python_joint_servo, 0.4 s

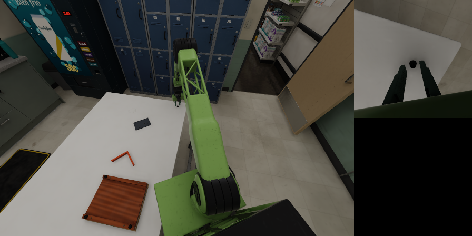R joints 10 66 89 0 24 -10, 928 -157 20, 0 0 -100, -1 -100 0, 32. Torso joints 807. Base. Head -19 50. Camera 13 169 964, 61 -21 -77, -33 -94 0
arm.servo_j([0.179, 1.159, 1.557, 0.001, 0.427, -0.170])
arm.gripper.move(0.032)
torso.move(0.807)
base.move(0.000, 0.000, 0.000)
head.move(-0.335, 0.871)

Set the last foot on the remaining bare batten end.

arm.servo_j([0.178, 1.163, 1.558, 0.001, 0.421, -0.169])
head.move(-0.333, 0.872)
